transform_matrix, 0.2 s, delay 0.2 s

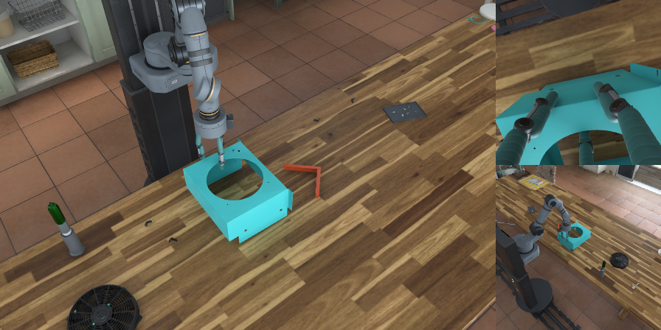R 490 -77 123, -1 0 -100, -46 89 1, 64. Base. Camera 1436 -591 1205, -57 39 -72, 60 80 -4
matrix: -0.886 -0.463 -0.010 0.490 -0.463 0.886 0.000 -0.077 0.009 0.005 -1.000 0.123; gripper: 0.064
base: 0.000 0.000 0.000

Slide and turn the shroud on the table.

matrix: -0.668 -0.744 0.001 0.462 -0.744 0.668 0.000 -0.123 -0.001 0.000 -1.000 0.120; gripper: 0.045
